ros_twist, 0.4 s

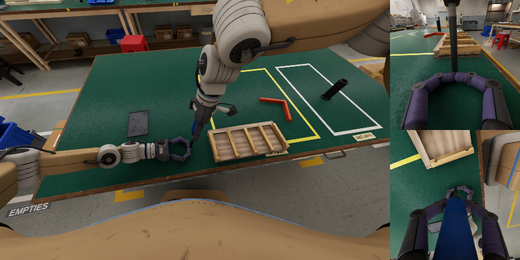R 339 -3 137, -3 18 -98, -98 16 6, 24, tips 0 -20 146, 0 21 147. L 335 17 8, 17 -97 -19, -99 -17 0, 0, tips 0 7 129, 0 -6 130. Base. Head 0 57. Camera 99 1 515, 54 0 -84, 0 -100 0

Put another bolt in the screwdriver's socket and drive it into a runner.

right_twist: {linear: {x: 0.003, y: -0.006, z: 0.048}, angular: {x: 0.00, y: 0.00, z: 0.00}}
right_gripper: {position: 0.009}
right_thumb: {thumb_x: 0.000, thumb_y: 0.000, thumb_z: 0.003}
right_index: {index_x: 0.000, index_y: 0.000, index_z: 0.000}
left_twist: {linear: {x: 0.000, y: 0.000, z: 0.000}, angular: {x: 0.00, y: 0.00, z: 0.00}}
left_gripper: {position: 0.000}
left_thumb: {thumb_x: 0.000, thumb_y: 0.000, thumb_z: 0.000}
left_index: {index_x: 0.000, index_y: 0.000, index_z: 0.000}
cmd_vel: {linear: {x: 0.000, y: 0.000}, angular: {z: 0.000}}
head: {pan: 0.00, tilt: 0.00}
